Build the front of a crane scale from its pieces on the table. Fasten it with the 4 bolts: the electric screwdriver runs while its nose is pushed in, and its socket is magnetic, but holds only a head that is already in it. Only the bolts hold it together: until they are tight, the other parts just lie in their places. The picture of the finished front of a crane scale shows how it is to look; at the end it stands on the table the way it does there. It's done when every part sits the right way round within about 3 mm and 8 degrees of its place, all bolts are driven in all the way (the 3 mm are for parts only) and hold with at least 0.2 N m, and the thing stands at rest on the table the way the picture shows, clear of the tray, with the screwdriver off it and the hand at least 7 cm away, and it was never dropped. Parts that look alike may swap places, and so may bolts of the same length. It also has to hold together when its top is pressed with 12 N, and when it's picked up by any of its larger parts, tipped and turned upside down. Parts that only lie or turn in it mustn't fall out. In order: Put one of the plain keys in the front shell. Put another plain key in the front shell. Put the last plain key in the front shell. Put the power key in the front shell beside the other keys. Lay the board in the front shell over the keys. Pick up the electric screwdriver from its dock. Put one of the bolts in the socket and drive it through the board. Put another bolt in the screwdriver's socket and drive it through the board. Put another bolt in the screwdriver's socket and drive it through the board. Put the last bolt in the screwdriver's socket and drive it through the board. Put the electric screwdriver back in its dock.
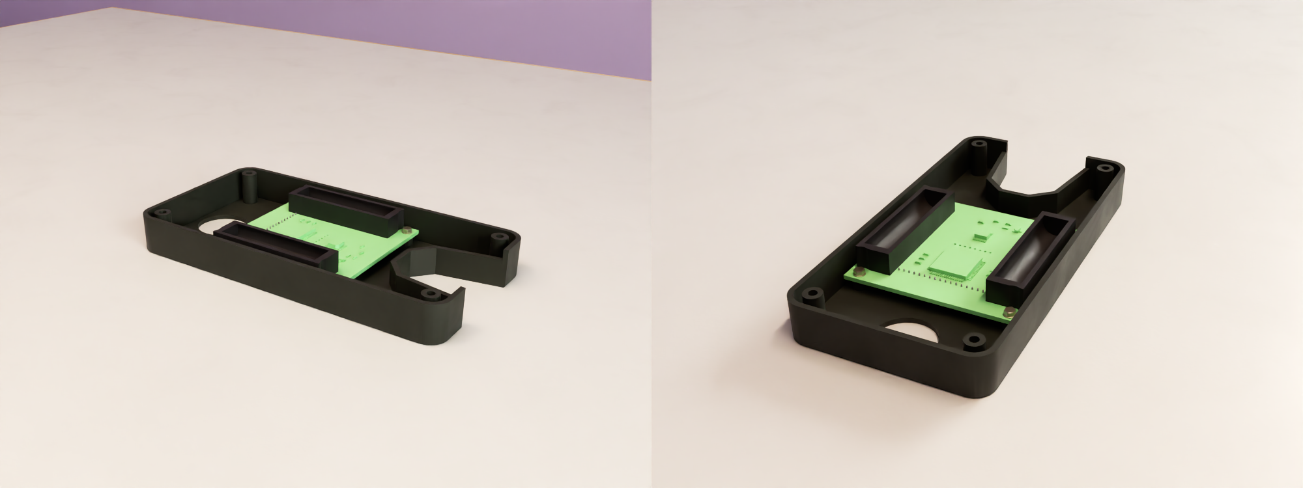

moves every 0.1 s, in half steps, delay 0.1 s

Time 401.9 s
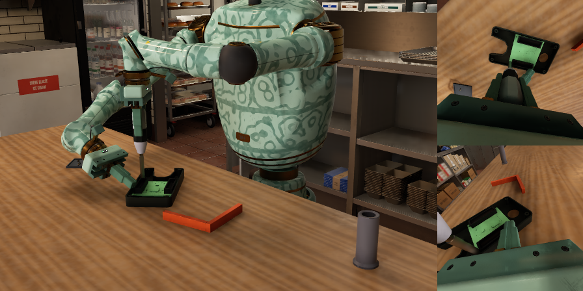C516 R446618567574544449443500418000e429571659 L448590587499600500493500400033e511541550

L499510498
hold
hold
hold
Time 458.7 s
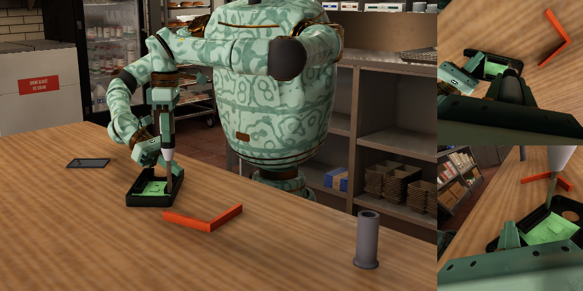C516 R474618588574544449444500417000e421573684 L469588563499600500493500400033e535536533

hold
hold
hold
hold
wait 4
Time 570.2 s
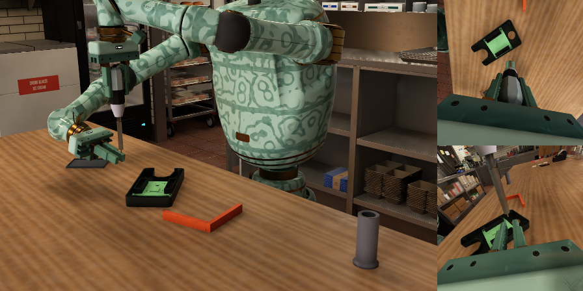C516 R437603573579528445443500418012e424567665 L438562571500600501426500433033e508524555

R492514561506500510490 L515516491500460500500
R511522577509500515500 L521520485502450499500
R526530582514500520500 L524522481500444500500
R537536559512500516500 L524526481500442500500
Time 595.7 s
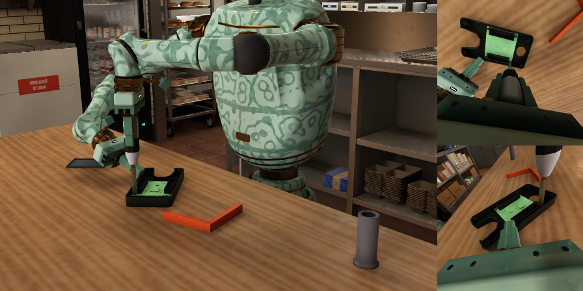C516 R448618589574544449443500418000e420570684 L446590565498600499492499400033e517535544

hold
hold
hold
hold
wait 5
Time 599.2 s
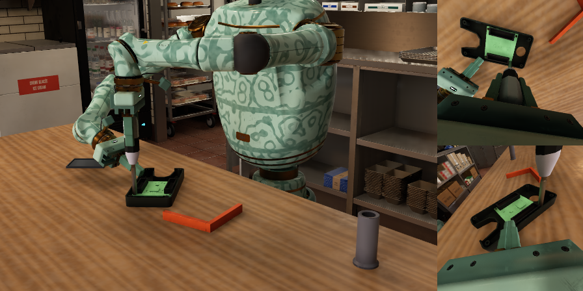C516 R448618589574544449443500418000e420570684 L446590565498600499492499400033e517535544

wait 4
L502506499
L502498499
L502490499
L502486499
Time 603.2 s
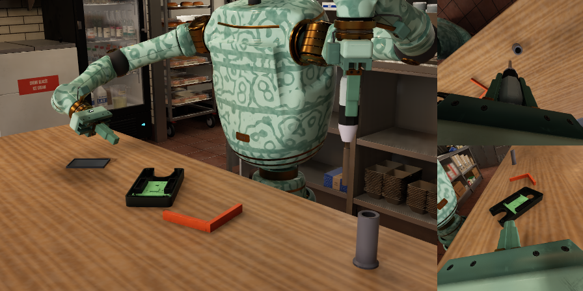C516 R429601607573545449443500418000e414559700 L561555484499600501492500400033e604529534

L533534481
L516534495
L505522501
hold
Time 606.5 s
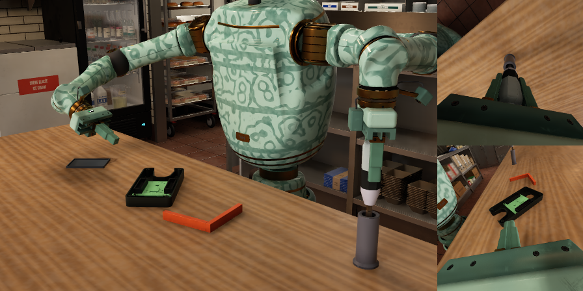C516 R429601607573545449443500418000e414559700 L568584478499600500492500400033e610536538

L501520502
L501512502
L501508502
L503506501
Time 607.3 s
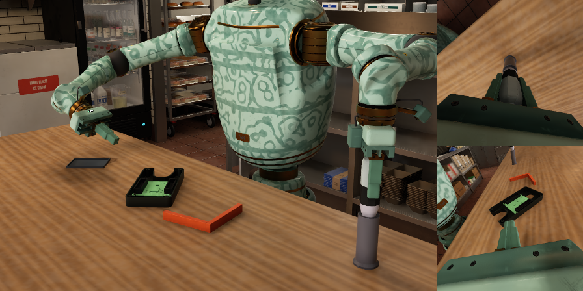C516 R429601607573545449443500418000e414559700 L568591478499600500492500400033e610536538

hold
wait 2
L500500500498500501527
hold
hold
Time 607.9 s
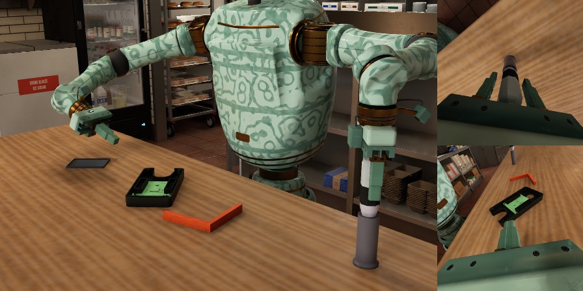C516 R429601607573545449443500418000e414559700 L568591478498600500493500400061e610536538

hold
L503492501
L502480499
L501460497
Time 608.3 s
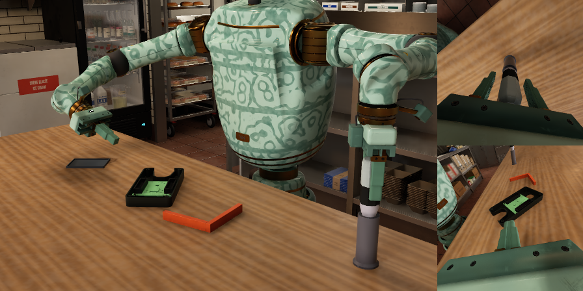C516 R429601607573545449443500418000e414559700 L569590478499600500493500400060e611536538

L500438496
L501424497
L501416502
L500414504
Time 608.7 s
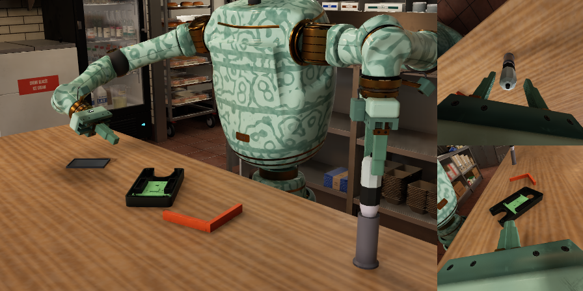C516 R429601607573545449443500418000e414559700 L569579477498600500493500400060e609535537

L499418503
L498432501
L499452498
L500472500
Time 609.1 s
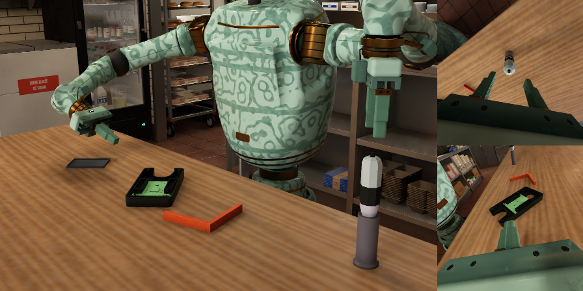C516 R429601607573545449443500418000e414559700 L568561478498600500493500400060e606532535

L500486500
hold
L501500502
hold
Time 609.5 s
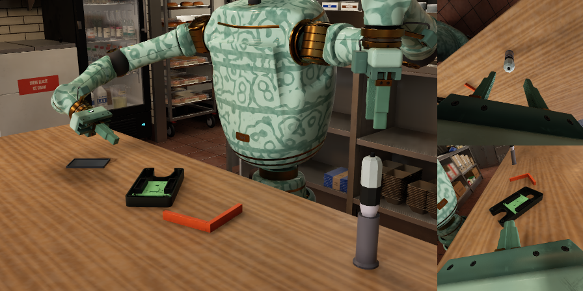C516 R429601607573545449443500418000e414559700 L568558478498600500493500400060e604531535

hold
hold
hold
hold
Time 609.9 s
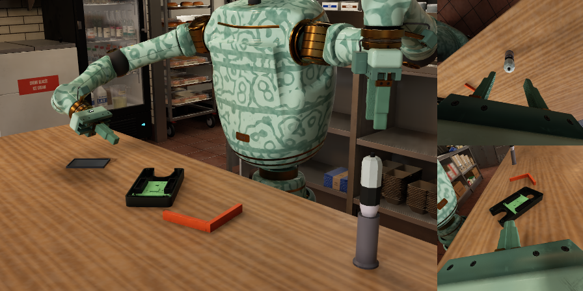C516 R429601607573545449443500418000e414559700 L568558478499600500493500400060e605531535

hold
hold
hold
hold
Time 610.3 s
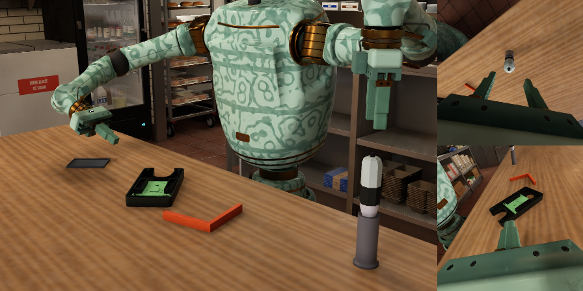C516 R429601607573545449443500418000e414559700 L568558478499600500493500400060e605531535

done
